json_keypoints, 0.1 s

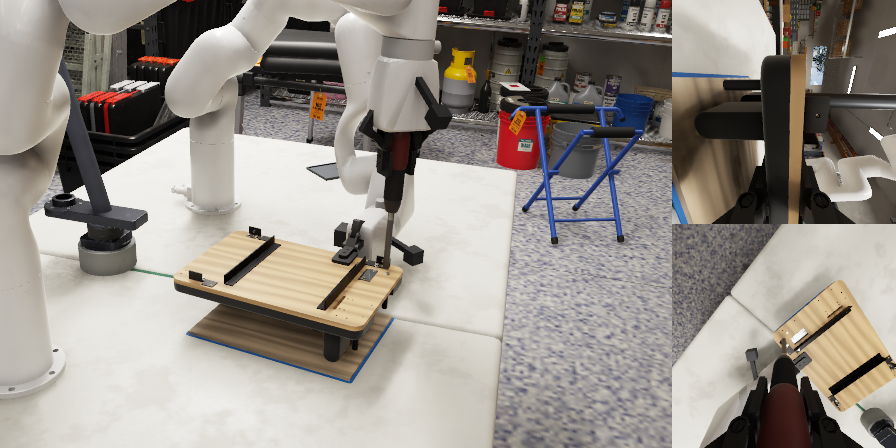R 516 -11 278, 1 -7 -100, -74 -67 4, 33. L 447 -8 84, -13 -99 -3, -1 -3 100, 23. Camera 670 -1010 610, -22 89 -40, 96 26 5
{"right": {"points": [515.0, -2.6, 398.2, 535.2, 7.1, 277.3, 496.0, -28.5, 279.5]}, "left": {"points": [462.4, 111.2, 88.3, 446.4, -8.4, 105.9, 446.7, -7.0, 62.6]}}

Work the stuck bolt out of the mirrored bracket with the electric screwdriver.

{"right": {"points": [515.9, -4.3, 396.2, 523.8, -4.8, 276.1, 508.9, -18.2, 276.8]}, "left": {"points": [462.9, 110.2, 90.4, 447.0, -9.1, 94.3, 447.2, -8.1, 74.3]}}
